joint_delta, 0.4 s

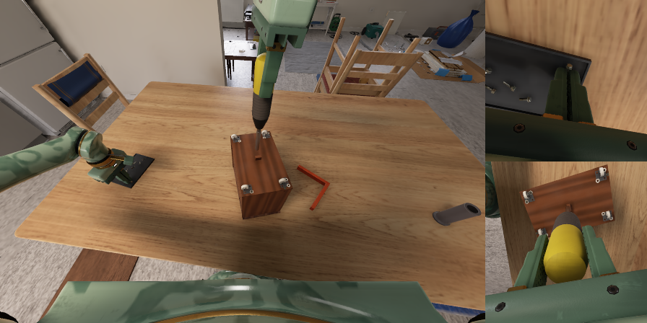R joints 125 20 -86 92 -103 119 -62, 440 -36 412, -1 9 -100, 99 14 0, 37. L joints 63 66 -76 88 -128 83 -108, 463 442 20, 0 0 -100, -96 27 0, 2. Torso joints 297. Base. Head 0 54. Camera 156 0 563, 59 0 -81, 0 -100 0

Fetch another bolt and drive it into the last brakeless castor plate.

R501499500498500501499463 L506524542566592521519502 B500500500 E500499
